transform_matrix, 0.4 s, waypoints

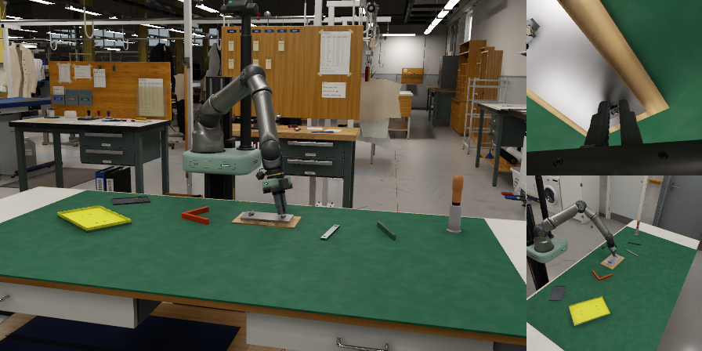R 498 446 36, 17 25 -95, -86 51 -2, 11. Base. Camera 2297 805 532, -95 -23 -20, -24 97 1
matrix: -0.485 -0.857 0.174 0.498 -0.821 0.515 0.245 0.446 -0.300 -0.024 -0.954 0.036; gripper: 0.011
base: 0.000 0.000 0.000

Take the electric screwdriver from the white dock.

matrix: -0.485 -0.857 0.175 0.499 -0.821 0.515 0.246 0.445 -0.301 -0.024 -0.953 0.065
